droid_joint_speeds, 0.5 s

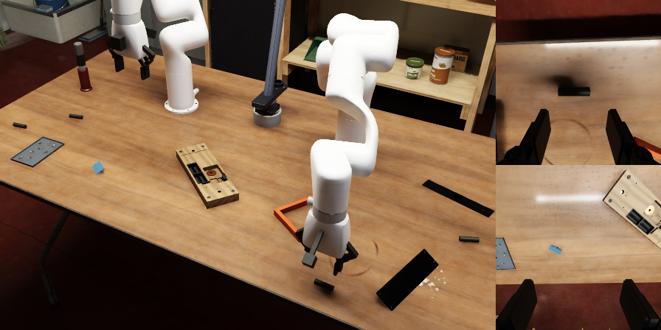R joints 63 -30 -37 123 -19 81 -145, 414 -234 323, 3 -1 -100, 3 100 -1, 87. L joints -9 32 -6 97 4 52 -19, 632 475 87, -1 0 -100, -3 -100 0, 62. Camera 1548 773 1049, -71 -39 -58, -48 88 0

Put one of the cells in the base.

[-0.33, 0.08, 0.04, 0.66, -0.56, -0.88, 0.65, 0.33, -0.07, 0.06, 0.07, -0.01, -0.04, -0.05, 0.01, 0.30]
